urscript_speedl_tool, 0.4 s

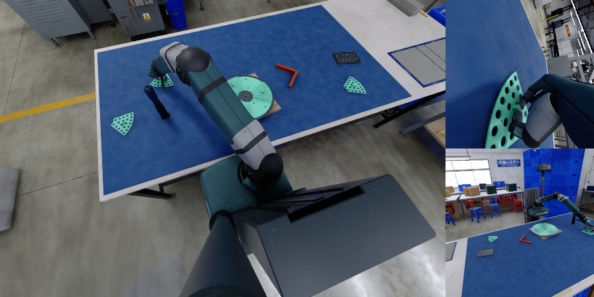R -356 670 700, 14 88 45, -95 0 31, 0, tips 18 36 106, 19 55 107, 7 44 63. Base. Camera 676, 0 93 36, 100 0 0

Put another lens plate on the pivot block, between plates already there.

speedl(in_tool([0.003, -0.001, -0.001, 0.14, 0.35, 0.32]), a=5)
rq_move(255)
set_thumb([0.000, 0.000, 0.000])
set_index([-0.002, 0.000, 0.002])
set_middle([0.000, 0.000, 0.000])
set_base([0.000, 0.000, 0.000])
